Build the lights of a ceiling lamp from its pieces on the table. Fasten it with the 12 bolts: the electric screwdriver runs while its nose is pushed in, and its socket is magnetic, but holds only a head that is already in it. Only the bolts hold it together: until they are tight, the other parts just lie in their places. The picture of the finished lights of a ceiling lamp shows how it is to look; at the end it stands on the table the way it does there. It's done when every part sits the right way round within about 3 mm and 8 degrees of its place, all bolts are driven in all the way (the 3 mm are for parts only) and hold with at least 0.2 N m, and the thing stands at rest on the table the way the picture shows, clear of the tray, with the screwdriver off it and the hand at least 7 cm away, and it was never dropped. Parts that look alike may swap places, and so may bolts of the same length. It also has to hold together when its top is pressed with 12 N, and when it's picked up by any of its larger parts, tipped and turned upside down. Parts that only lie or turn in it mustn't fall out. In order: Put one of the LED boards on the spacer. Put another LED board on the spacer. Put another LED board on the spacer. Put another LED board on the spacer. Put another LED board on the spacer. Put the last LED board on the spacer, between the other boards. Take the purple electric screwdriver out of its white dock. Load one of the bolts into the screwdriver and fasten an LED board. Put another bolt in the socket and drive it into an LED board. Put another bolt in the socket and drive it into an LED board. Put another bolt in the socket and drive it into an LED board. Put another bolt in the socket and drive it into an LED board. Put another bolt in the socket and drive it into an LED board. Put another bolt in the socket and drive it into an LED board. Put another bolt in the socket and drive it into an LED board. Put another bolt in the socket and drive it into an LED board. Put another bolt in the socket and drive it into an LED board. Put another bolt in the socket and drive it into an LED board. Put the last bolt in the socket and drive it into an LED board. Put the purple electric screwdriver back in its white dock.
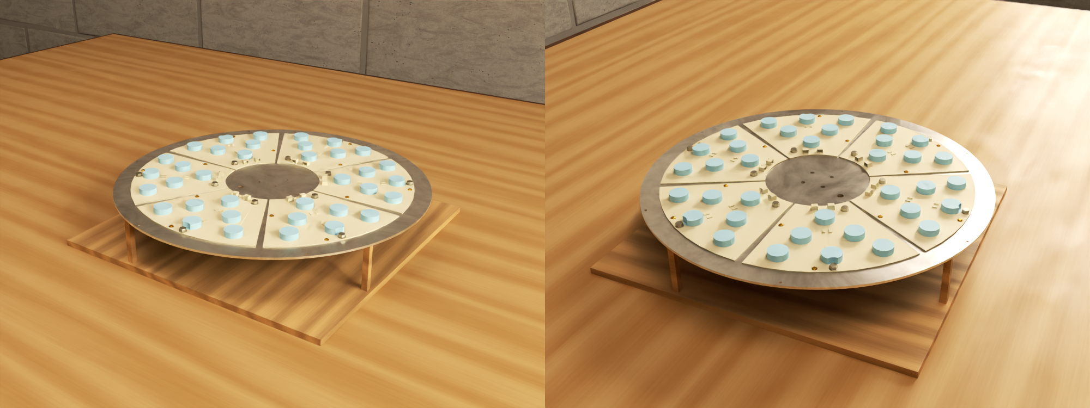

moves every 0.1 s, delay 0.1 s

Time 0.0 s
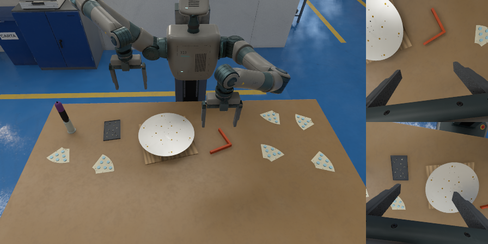C548 R441692489500600500600500502128e388611555 L543701435500600500600500502128e608670475

R501499501 L501499501
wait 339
L501500501
R501500501e500496496
hold
Re499489493 Le503496499
Re498486491 L501500502
Re498482490
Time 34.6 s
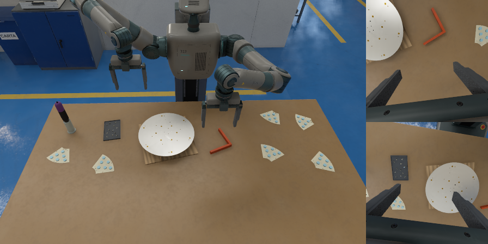C548 R441692489500600500600500502128e388609554 L543701435500600500600500502128e609669475

Re498482489
Re498482489
Re498481488
Re499480488
Re499480488
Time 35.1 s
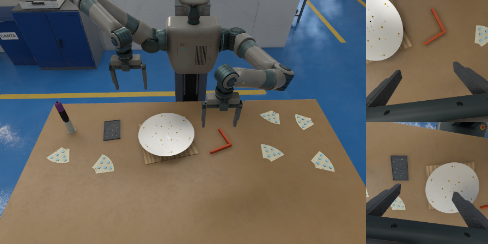C548 R441692489500600500600500502128e386601550 L543701435500600500600500502128e611665475

R501499502e500481487
Re500482487
Re500483488 L501499501
Re500486489
R501498501
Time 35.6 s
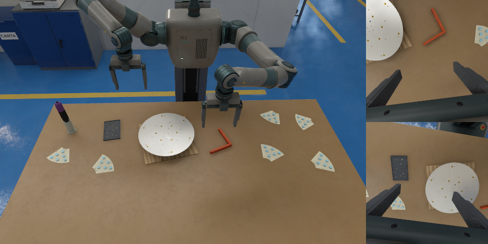C548 R441692489500600500600500502128e386593546 L543701435500600500600500502128e613661475

Re501492492
L501498501
hold
L501499501
hold
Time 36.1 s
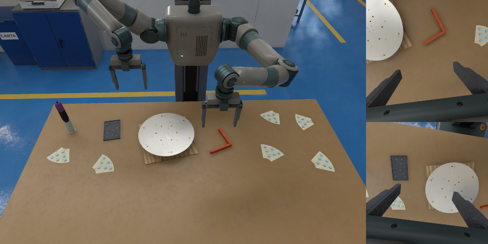C548 R441692489500600500600500502128e386589544 L543701435500600500600500502128e613659475

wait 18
R499498501
R496497499499502500500
R492496497498504500500
R489496496498505499500
R485495494497506499500
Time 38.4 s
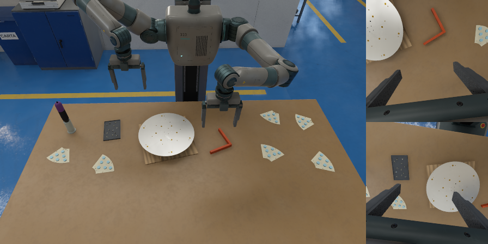C548 R439691488500600499600500500128e385590545 L543701435500600500600500502128e613659475

R481494493497508499500
R477493492496509498500e488506515
R473493491496510498500
R470493491495512498500
R466494491495513498500
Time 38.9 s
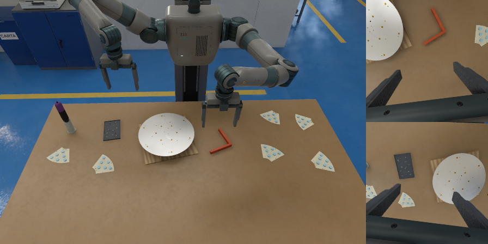C548 R430689484502600494599497488128e379593552 L543701435500600500600500502128e613659475

R463495491495514497500
R461497492496515496500
R459499493496515496500
R458502495496516495500
R457505496496516495500
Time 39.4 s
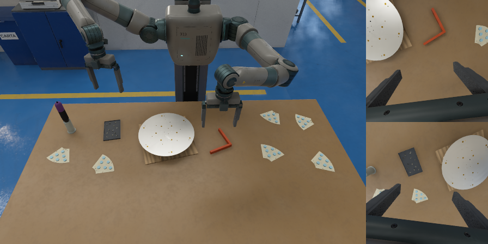C548 R413688480506599486594490467128e370602564 L543701435500600500600500502128e613659475

R457509496497516494500e480534520
R458513497498516494500e480538517
R460518497499516493500e481542513
R462523497499515493500e482544510
R466528496500515493500e483546506
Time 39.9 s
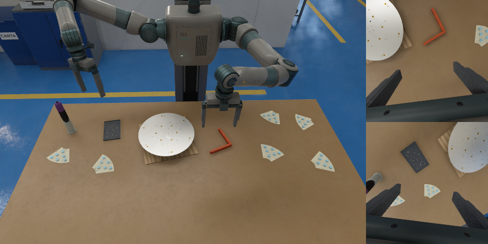C548 R394693479513597480582478446128e361619574 L543701435500600500600500502128e614659475

R471532495501514493500e485548501
R476536494502513493500e487550496
R482539492503511493500e488552491
R487540490503510493500e490552486
R493541487504508494500e493551481
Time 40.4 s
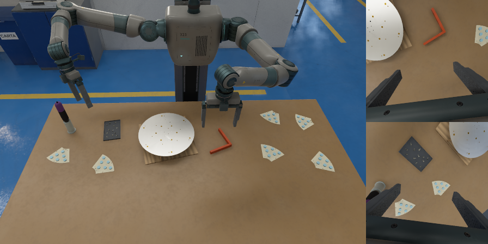C548 R381707476520595478565470431128e354639575 L543701435500600500600500502128e614659475

R499542484504507495500
R504542482505505495500
R508540480505504496500
R512538478506503497500e504542464
R515534476506502499500e507536460
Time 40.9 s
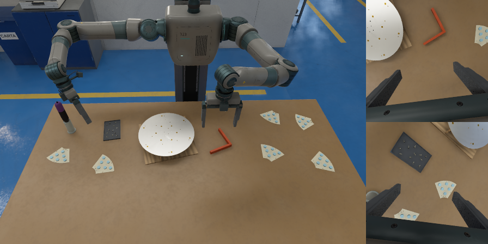C548 R380726468527594482555469422128e352659566 L543701435500600500600500502128e614659475

R518530474505501500500e509528458
R520527473505500502500e511524456
R520523473505500503500e513519455
R519518473505499504500e514513456
R518515473504499504500e516508456
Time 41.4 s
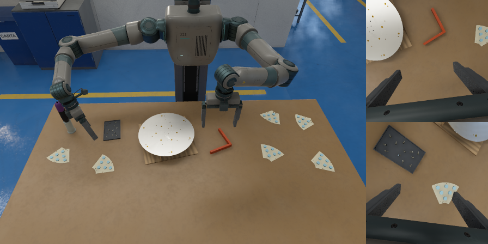C548 R387740456528596490554476419128e356672548 L543701435500600500600500502128e614659475

R517511473503499505500
R516507474503498506500e517501459
R515504476503498507500
R512499476502498508500e518494462
R510496477502499508500e518491465
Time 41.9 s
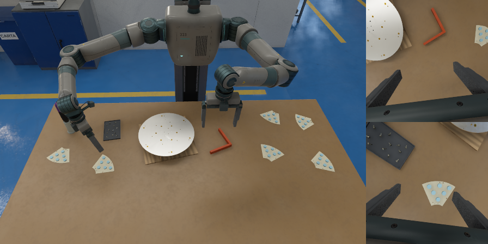C548 R394746444521598497557485419128e362674530 L543701435500600500600500502128e614660475

R508495479501499508500
R507494481501499508500e517490471
R505493482500499508500
R504492484500499507500e515488476
R503492486500499506500
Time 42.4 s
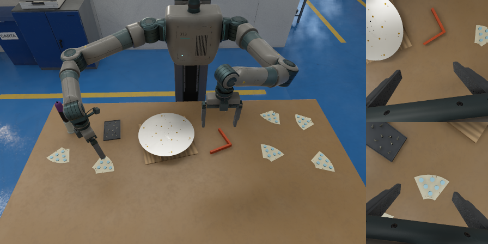C548 R397744434509600500560494420128e369670517 L543701435500600500600500502128e614659475

R502491488500499506500
R502492490500500505500e510492485
R501493493499500504500
R501494495499500503500
hold
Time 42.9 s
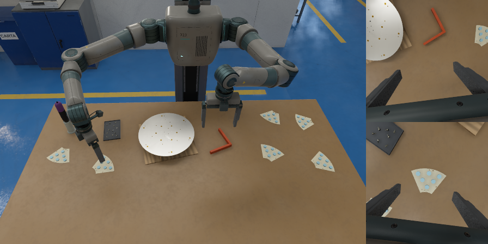C548 R397742429501600500560500420128e373666511 L543701435500600500600500502128e614660475

hold
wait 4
R501498501
hold
L502499502
R501501501 L508504502e507498503
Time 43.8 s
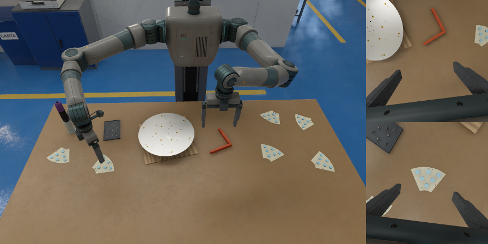C548 R398741428500600500561500420128e373665510 L543701435500600500600500502128e613660475

R501504501e503503496 L516510504500501500500e517494507
R501509501 L529520506500503500500e530491513
R501512501 L539528508500505500460
R501518502 L548535510500508501460e543512521
R502521502500500500460e505509495 L551538511500510501460
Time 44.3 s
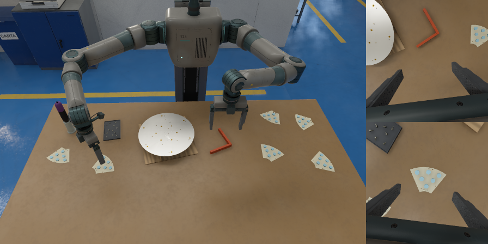C548 R397745428500600500561500420128e374667510 L553709436500600500600500497105e623658479

R502525502500500500460 L552539510500511500480
R502526502500500500460 L550538509500512500500
R501530502500500501477 L551539509500513500500
R501528501 L551538508500513500500
R501525501 L554538509500514500500
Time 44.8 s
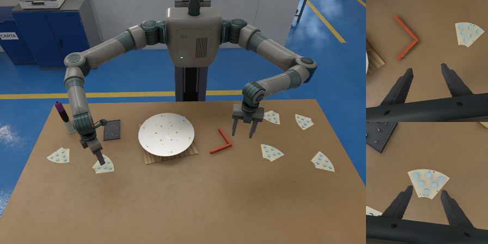C548 R398757428500600501561501420070e375671509 L576726440500600500598500479069e642666490

R500521501500500500500 L554539512500514500500
R500516501 L556539513500514500500
R500512501 L555539513500513500500
R500509501 L554539511500512500500
R501506501 L552539510500511500500e521511529
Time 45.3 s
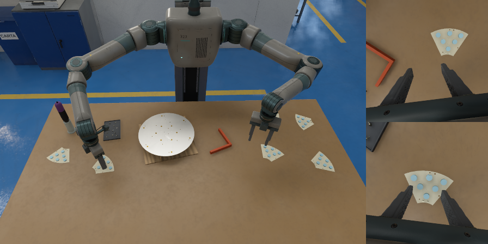C548 R398766428499600501560501420070e376676508 L600744444499600500591501459069e658675504

R501505501 L549540508499511500500
R501504502 L545541508499509500500
L535539506499507499500
L524533503500505499500
R500499500 L513524500
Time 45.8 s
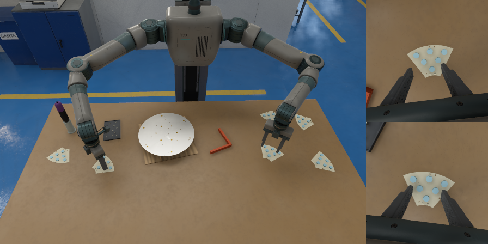C548 R398768429499600501561501420070e377676508 L619762446499600500585501447069e666680516

L506517499
L502509500
hold
L500500501
hold
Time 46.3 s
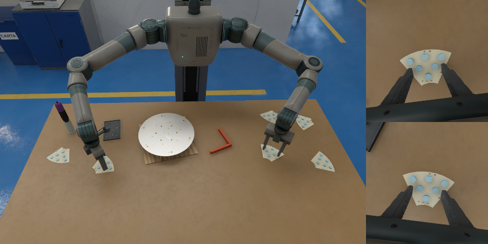C548 R398768428499600501561501420070e377676507 L622768446500600500584500445069e666683517

R500499501
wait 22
R500502500 L500501500
R501505500 L500504500
R501507499 L500506500
R500507500 L500507500
R500506501 L500506501
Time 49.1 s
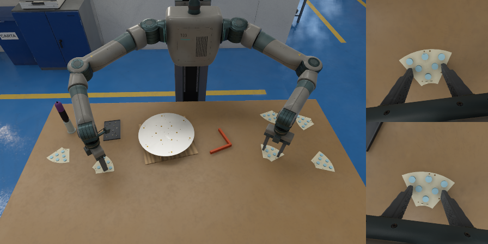C548 R398770428499600501561501420070e377677507 L622769446500600500584500445069e665684516

R499505502 L500504501
hold
hold
R500500501500500500483 L500499501500500500483
hold
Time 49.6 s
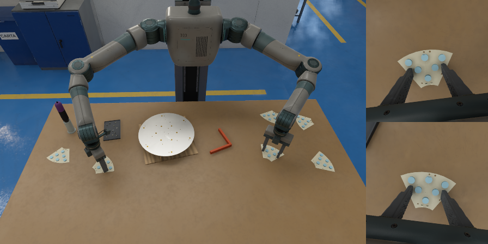C548 R398772428499600501561501420070e378678507 L622771446500600500584500445069e665684516

hold
hold
L499499501499500500495
R500500501500500500495
hold
hold
